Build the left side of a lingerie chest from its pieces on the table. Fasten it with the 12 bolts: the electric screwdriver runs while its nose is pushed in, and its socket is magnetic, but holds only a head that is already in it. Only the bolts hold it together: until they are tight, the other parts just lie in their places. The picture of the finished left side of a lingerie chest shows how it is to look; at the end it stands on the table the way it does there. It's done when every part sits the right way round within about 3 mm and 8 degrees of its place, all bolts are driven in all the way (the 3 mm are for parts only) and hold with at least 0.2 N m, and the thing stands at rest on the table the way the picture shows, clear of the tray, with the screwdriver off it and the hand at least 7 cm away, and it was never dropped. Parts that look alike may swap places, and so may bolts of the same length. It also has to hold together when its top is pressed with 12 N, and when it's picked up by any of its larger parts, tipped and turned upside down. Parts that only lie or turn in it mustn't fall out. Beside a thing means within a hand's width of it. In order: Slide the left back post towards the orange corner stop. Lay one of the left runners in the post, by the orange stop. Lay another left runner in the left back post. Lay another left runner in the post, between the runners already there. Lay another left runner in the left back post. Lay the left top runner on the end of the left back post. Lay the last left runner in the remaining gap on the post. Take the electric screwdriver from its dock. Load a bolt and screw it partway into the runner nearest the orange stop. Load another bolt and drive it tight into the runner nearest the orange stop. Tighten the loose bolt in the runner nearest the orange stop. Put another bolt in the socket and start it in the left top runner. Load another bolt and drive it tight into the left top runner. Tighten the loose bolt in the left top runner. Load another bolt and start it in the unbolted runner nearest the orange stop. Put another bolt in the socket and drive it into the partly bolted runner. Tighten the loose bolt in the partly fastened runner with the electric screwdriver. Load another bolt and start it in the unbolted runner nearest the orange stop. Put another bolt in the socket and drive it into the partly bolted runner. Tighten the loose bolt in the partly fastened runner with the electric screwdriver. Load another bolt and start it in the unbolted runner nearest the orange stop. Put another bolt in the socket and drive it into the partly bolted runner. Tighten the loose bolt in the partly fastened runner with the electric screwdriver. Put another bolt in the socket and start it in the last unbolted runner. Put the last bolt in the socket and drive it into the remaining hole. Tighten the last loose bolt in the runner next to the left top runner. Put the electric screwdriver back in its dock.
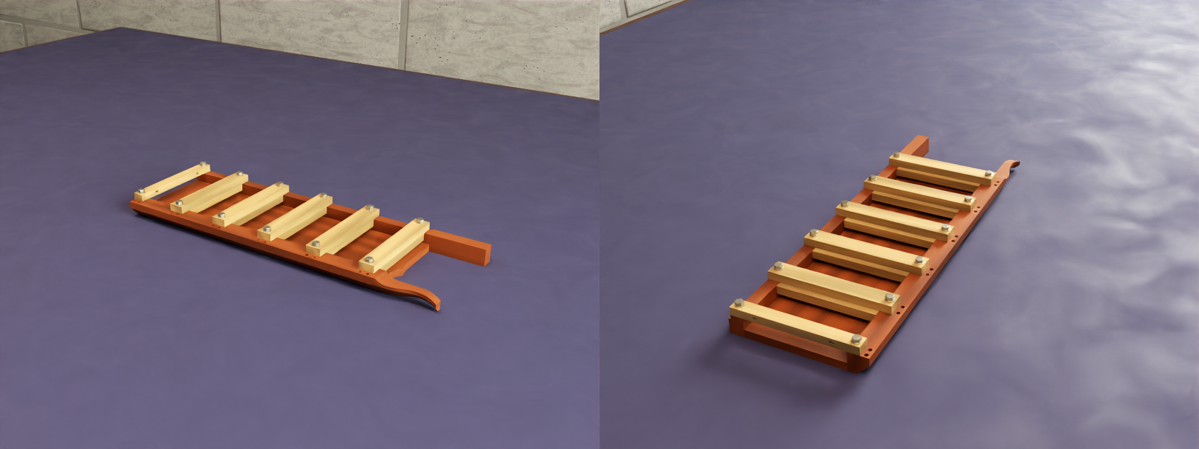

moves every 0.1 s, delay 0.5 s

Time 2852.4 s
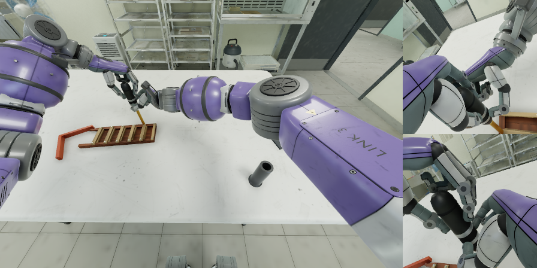C551 R432587360413549491490500599015t517526607i517566608m507545563r490543556e536543300 L433574360510599498419507442021t515475624i524438625m506439625r490457556e407557283 E500550

R498505500
L501502500
R497506500 L501502500
Re498508499
L501503500
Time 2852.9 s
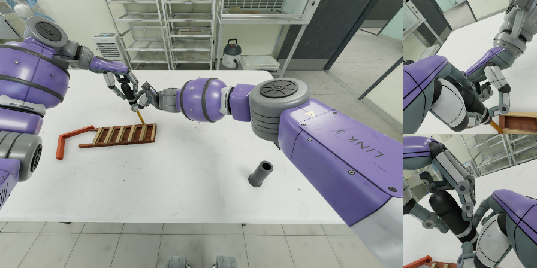C551 R432587360413548491490500599015t518526607i519566608m507545563r490543556e536545300 L433575360510599498419507442022t515476624i524438625m506439625r490457556e407557282 E500550

hold
hold
hold
Re497508498
hold
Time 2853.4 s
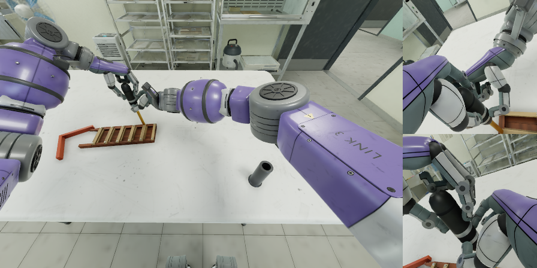C551 R432588360413548491490500599015t518526607i519566608m507545563r490543556e536546300 L433575360510599498419507442022t515476624i524438625m506439625r490457556e407557282 E500550

R497506500 L501503501
hold
hold
R497506500e498509498 L501503500
L501504500
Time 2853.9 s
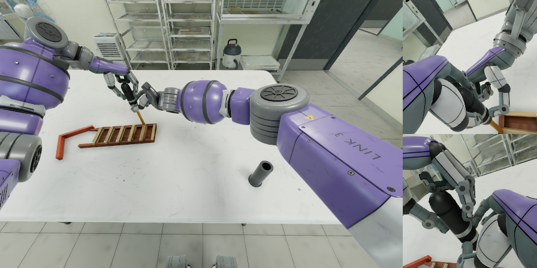C551 R432588360413548491490500599015t518526607i519566608m507545563r490543556e536547300 L433575360510599498419507442022t515476624i524438625m506439625r490457556e407557282 E500550

hold
hold
L501503500
hold
hold
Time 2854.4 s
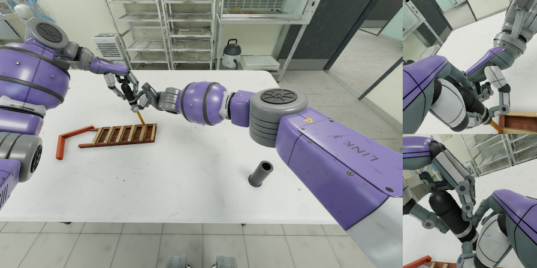C551 R432588360413548491490500599015t518526607i519566608m507545563r490543556e537549300 L433575360510599498419507442022t515476624i524438625m506439625r490457556e407558282 E500550

hold
hold
Lm499510496
R498503500 L501500500
R498502500 L501497500
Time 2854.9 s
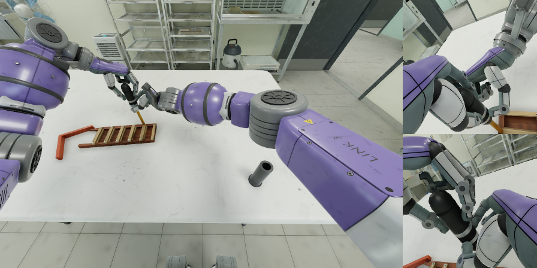C551 R432588360413548491490500599015t518526607i519566608m507545563r490543556e537549300 L433575360510599498419507442022t515476624i524438625m506439625r490457556e407558282 E500550

R498501501t502519492e498504498 L501497499
R499501502 L502497499t497477493m501508496
Rt502519491
hold
L501499500m500510496
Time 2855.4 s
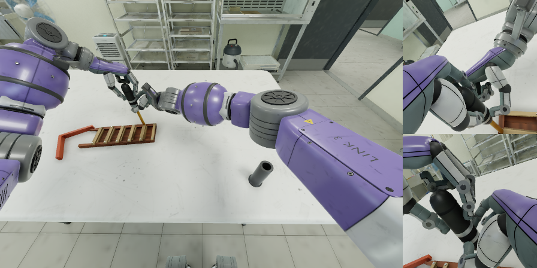C551 R431588360413548490489500599014t516527605i519566609m507545563r490543556e537549300 L433575360510599498419507441021t520475624i524437625m505440625r490457556e407557282 E500550

Ri502481490
R498502500t501520490 Lt500478493
L502499500500500500500
hold
Lt499477493
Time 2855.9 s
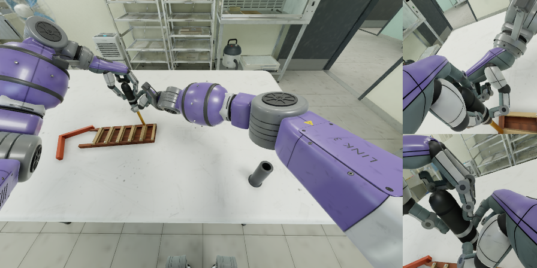C551 R432588360413548491490500599014t518526607i519565607m507545563r490543556e537550299 L433575360510599498419507441022t517475624i524438625m506439625r490457556e407557282 E500550

L501499499
hold
hold
hold
hold
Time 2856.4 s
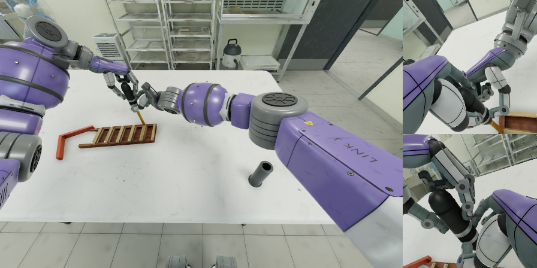C551 R432588360413548491490501600014t518526607i520565607m507545563r490543556e537550299 L433575360510599498420507441022t516476624i524438625m506440625r490457556e407557282 E500550

Rt500520489
hold
hold
Ri501481491
hold
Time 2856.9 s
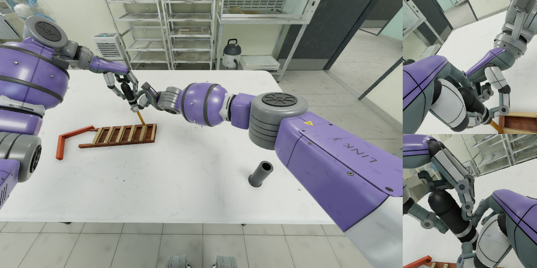C551 R432588360413548491490501600014t518526607i520565607m507545563r490543556e537550299 L433575360510599498420507441022t516476624i524438625m506439625r490457556e407557282 E500550

Lt499477494
Rt501520489
hold
Lt499477493
hold
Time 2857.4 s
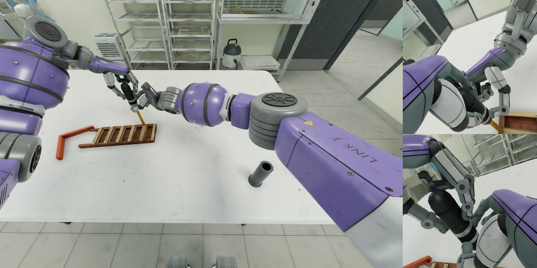C551 R432588360413548491490501600014t518526608i519565607m507545563r490543556e537550299 L433575360510599498420507441022t516476624i524438625m506439625r490457556e406557282 E500550

Rt501520488
hold
hold
hold
hold
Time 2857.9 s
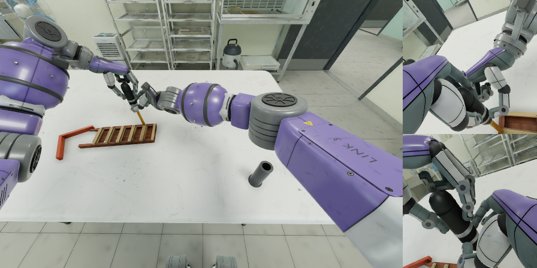C551 R431588360413548491490500600014t518526608i519565607m507545563r490543556e537550299 L433575360510599498420507441022t515476625i524438625m506439626r490457556e407557282 E500550

hold
hold
hold
hold
Rt501516491i502485494
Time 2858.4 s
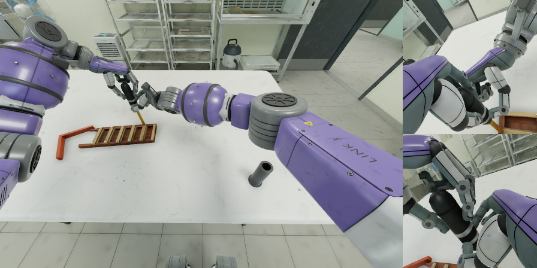C551 R431588360413548491490500600014t518526608i519565607m507545563r490543556e537550299 L433575360510599498420507441022t515475625i524438625m506439626r490457556e407557282 E500550

Rt500506497i500495498
Rt500499500i499500500
Rt500498500i500501500
Rt499497500i500502501 L501499500
Rt499497500i500503500 Lm500511495
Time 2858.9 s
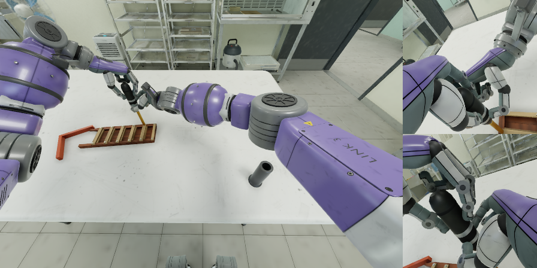C551 R431588360413548491490500600014t518526608i519565607m507545563r490543556e537550299 L433575360510599498420507441022t515475625i524438625m506439626r490457556e407557282 E500550

Rt499495500i499507500m500500502r500499502
Rt499495499i498508500m500499506r500499505 Li499508498
Rt499497499i498506500m500498507r500497506
Ri499502500m500499507r500498507
R501500500t500498500i500502500m500500506r500499505 Lt501478494i498509497
